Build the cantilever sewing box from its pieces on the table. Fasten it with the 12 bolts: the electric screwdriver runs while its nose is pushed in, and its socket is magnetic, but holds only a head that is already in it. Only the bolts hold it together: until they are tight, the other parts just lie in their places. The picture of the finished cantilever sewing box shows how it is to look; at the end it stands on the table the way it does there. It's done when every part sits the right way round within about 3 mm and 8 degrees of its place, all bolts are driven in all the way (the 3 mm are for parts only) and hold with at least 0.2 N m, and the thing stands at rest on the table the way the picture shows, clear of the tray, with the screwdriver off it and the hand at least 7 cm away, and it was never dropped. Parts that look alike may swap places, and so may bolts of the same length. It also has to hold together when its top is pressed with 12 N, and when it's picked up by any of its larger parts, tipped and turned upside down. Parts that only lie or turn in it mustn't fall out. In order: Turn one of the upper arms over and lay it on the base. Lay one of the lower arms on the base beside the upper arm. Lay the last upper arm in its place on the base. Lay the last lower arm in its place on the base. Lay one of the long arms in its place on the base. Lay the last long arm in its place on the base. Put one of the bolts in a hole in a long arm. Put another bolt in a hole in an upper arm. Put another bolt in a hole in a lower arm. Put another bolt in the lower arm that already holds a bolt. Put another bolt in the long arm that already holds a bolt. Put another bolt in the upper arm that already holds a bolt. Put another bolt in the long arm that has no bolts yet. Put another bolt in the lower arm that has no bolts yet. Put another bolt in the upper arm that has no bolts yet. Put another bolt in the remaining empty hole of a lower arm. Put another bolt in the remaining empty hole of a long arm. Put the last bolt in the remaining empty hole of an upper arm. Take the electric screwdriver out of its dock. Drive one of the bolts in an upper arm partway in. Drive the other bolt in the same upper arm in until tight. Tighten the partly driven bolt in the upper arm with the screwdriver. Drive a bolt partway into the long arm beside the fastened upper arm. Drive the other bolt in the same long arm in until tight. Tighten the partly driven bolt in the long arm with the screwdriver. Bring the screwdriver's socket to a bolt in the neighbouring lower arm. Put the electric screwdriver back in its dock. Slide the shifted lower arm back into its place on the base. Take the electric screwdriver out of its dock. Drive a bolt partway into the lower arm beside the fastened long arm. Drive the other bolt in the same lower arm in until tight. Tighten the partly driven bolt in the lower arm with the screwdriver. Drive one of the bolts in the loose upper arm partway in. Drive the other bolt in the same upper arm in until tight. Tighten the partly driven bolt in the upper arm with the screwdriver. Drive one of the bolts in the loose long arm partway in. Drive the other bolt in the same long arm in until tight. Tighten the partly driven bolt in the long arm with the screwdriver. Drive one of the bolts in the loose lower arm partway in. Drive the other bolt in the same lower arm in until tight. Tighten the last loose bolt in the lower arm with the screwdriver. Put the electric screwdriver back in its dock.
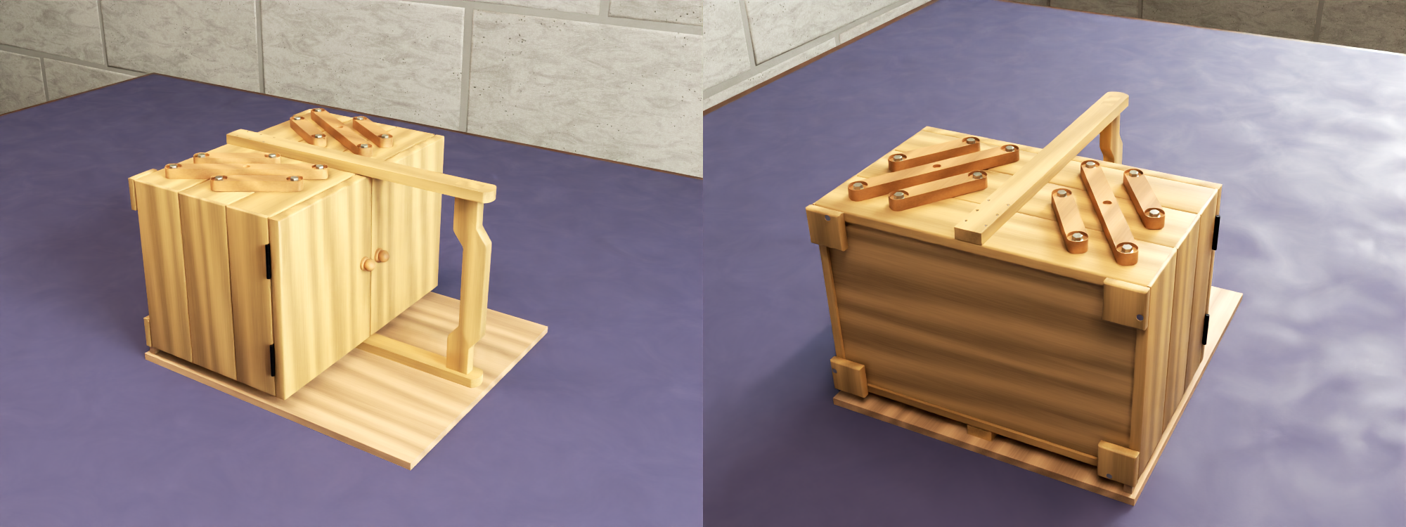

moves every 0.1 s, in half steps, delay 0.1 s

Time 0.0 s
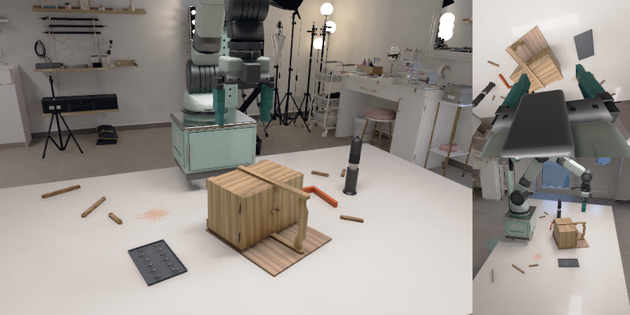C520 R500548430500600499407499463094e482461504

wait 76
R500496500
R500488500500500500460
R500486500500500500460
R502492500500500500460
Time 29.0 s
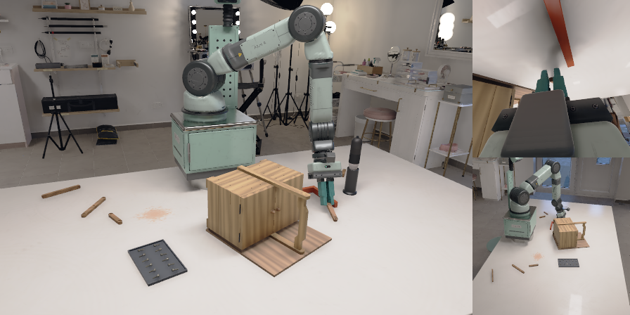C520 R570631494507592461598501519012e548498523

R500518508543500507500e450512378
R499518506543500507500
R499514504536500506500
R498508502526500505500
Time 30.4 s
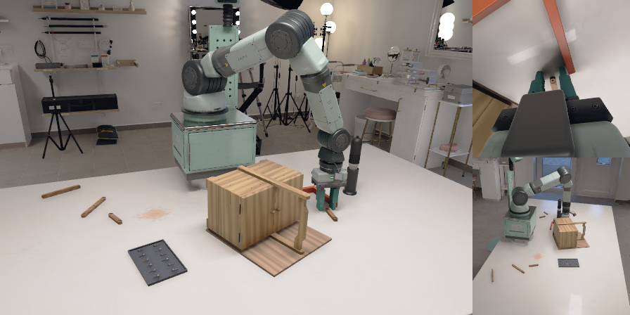C520 R569635496501600500598499519034e530505489

R502498489
R503500479
R505500468
R508500463
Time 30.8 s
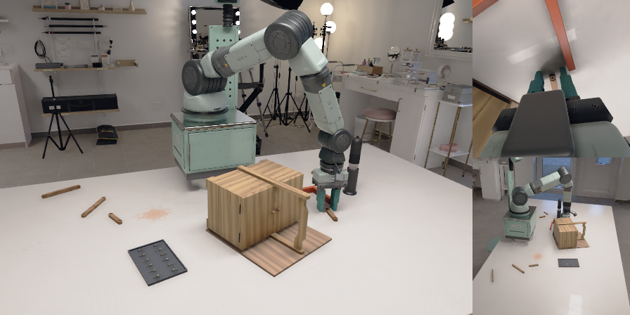C520 R570635494500600499598500519034e529506487

R507500466
R505502474
hold
hold
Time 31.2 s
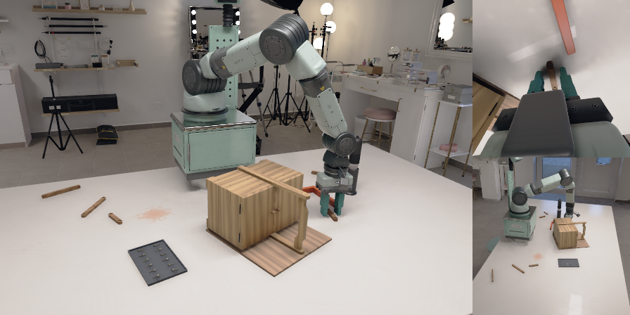C520 R571635487500600500598500519034e526508483

hold
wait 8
R500500498500500500472
hold
R500500500
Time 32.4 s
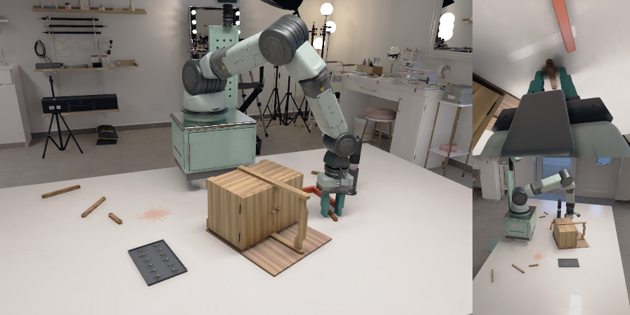C520 R571635486500600499598500519034e526508483

hold
hold
hold
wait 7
R500496500
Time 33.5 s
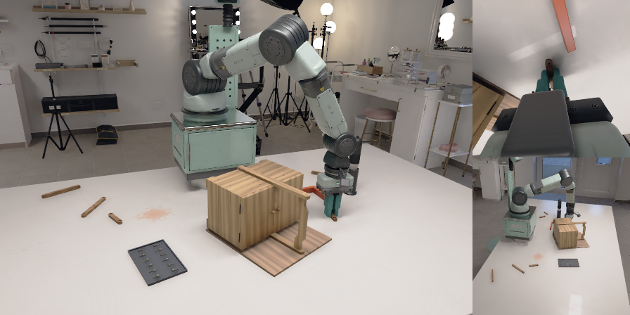C520 R571635486500600499598500519011e526508483

R500490500
R500470500
R500448500
R500432500
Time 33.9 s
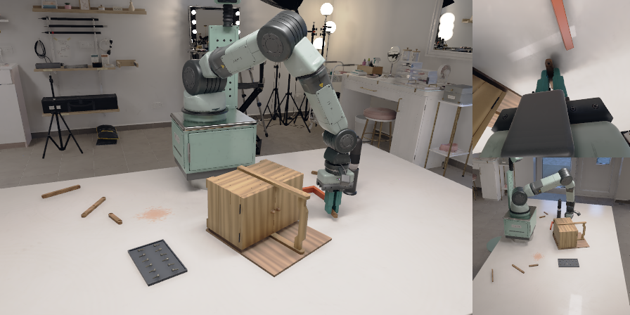C520 R571631487501600499598499519011e525506483

R500422500
R496418499500500502500
R491418496
R473416490
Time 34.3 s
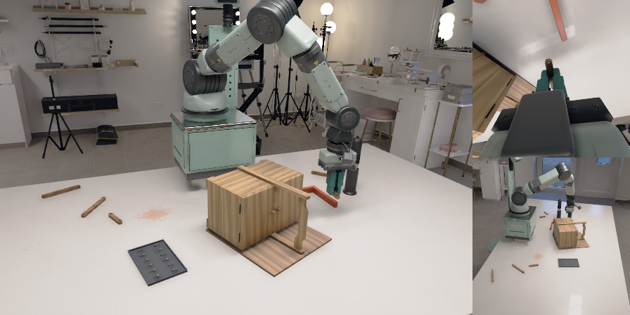C520 R570614486500600499598500519011e518495484

R451418480500502500500
R428420473
R409420469500502502500
R399430471502504502500
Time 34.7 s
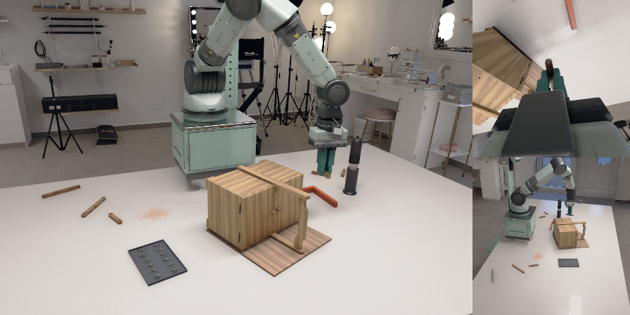C520 R559597482500600499598500518011e504482487

R396446476
R402468483500502500500
R411488489500502500500
R435508494500502502500
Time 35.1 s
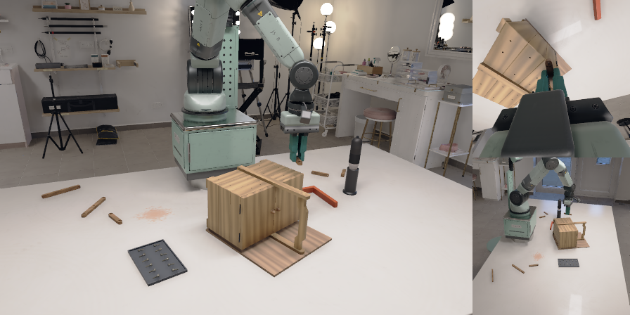C520 R537587478500600499599500516011e484470492

R458522497
R482526500
R494522499
R500512500
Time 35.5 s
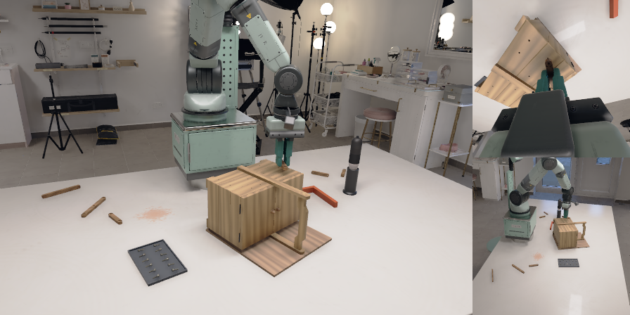C520 R530591477499600499599501515011e480469492

hold
R500502500
hold
R500500500
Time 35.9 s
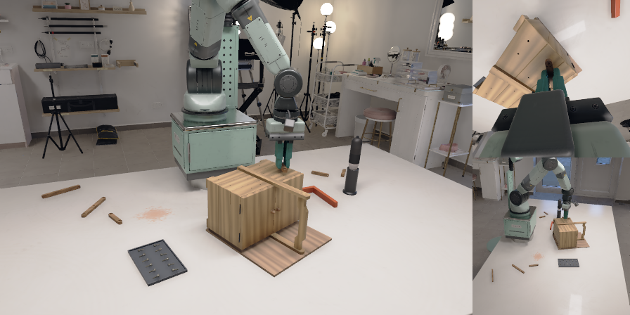C520 R530592477499600499599501515011e481470491

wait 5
R498502500500502500500
R496504501
R496508501500502500500
R498512500
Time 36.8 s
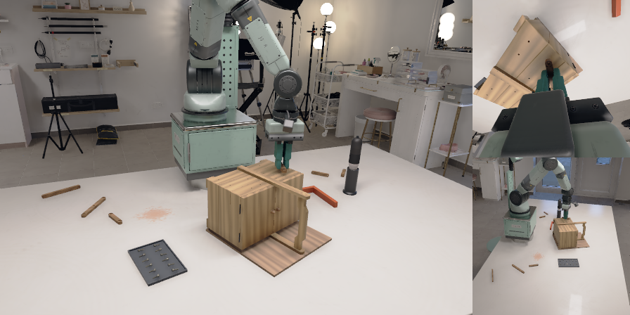C520 R529593477499600499599501514011e481470491

R500512500
R500508500
R500504500
hold
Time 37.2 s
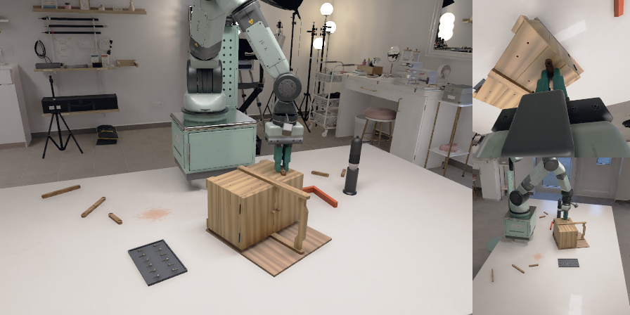C520 R529595477499600499599501514011e482471490

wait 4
R500500500500500500515
R500500500500500500508
hold
hold
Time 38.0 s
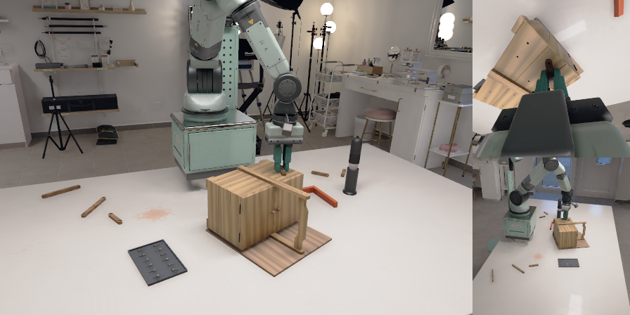C520 R529595477500600499599501514021e482471490

R500498500
R500490500
R500480500
R502466500
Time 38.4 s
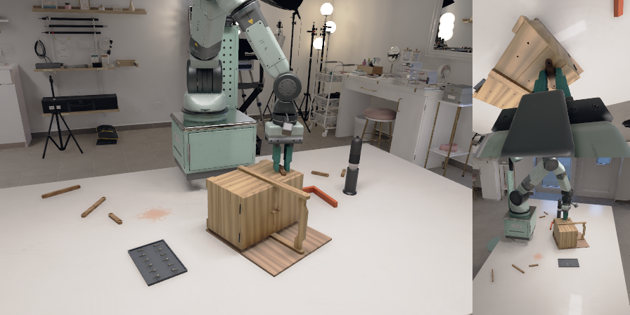C520 R529594477499600499599501514019e482470490

R507460505500498500500
R520468514500492500500
R535484529500486500500
R554494547500478500500
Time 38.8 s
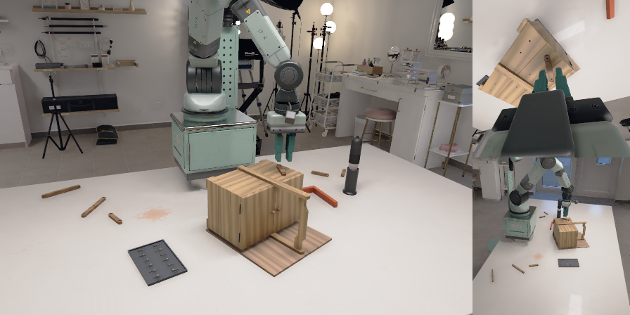C520 R531587479500600499599501516019e479467494

R567498563500472500514
R569498571502470500500
R568498577502468500500
R563500580500470500500
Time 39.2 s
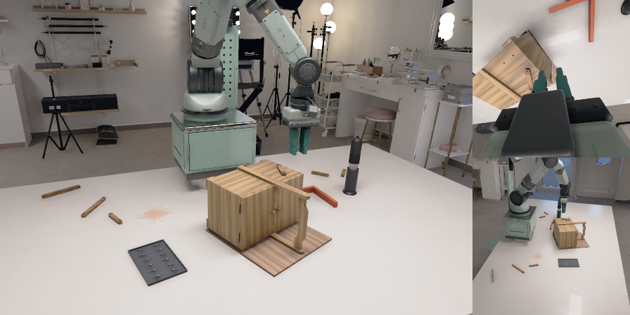C520 R544586491500600499594501534029e488468495

R560502585500470500500
R555510590500470500500
R549522591502468500500
R542540595502470500500
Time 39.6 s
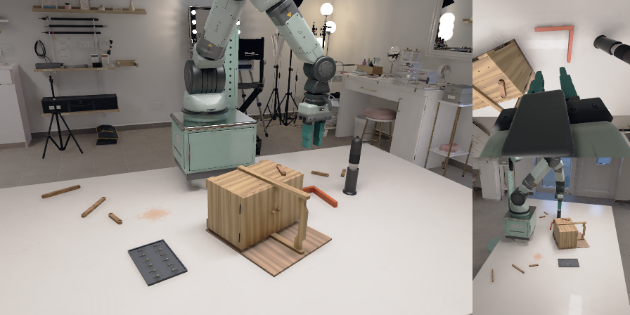C520 R557587509499600499584501555033e501470498

R539556600502470500500
R533566603500470498500
R529570600500470498500e593550532
R522574606500468500500
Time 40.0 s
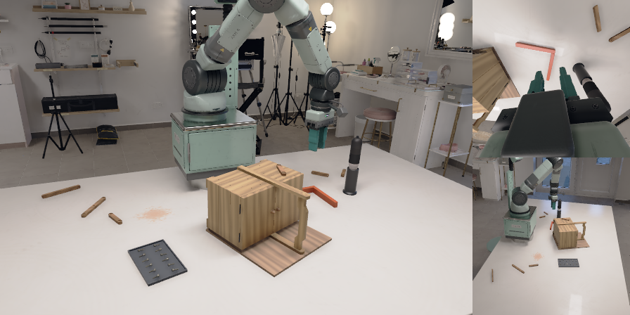C520 R565598529500600500570500572033e519478502

R514574599500470500500
R509572588502474500500
R505572569502480500500
R502564536
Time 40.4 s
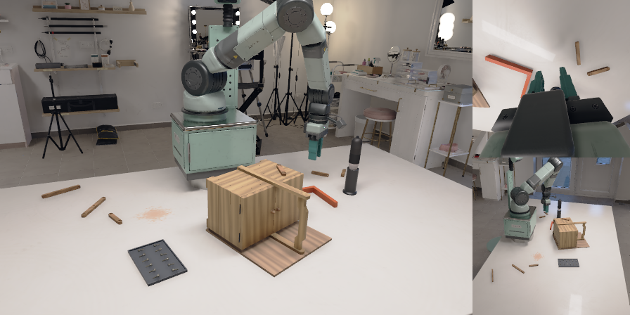C520 R569614551499600500552500586033e538490512

R499554515500496498500
R499536504
R500518500
hold
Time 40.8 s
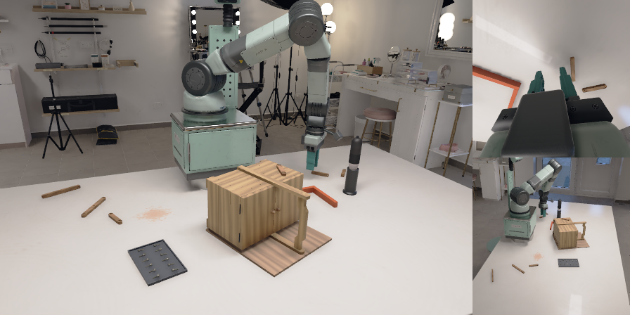C520 R569625556500600500548500588033e546498518

hold
hold
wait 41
R507500505
R514500509
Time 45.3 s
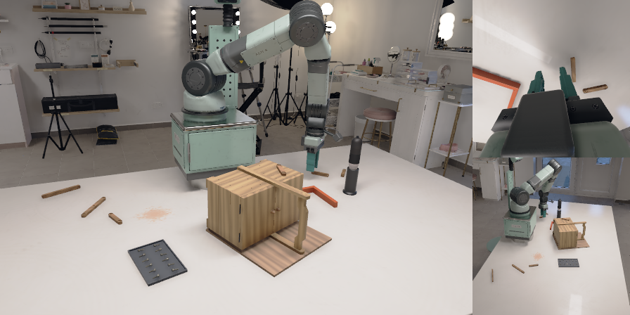C520 R569626556500600500548500588033e546498518

R529504520500498500500
R544508531500496500500
R542520532
R527536519500498500500
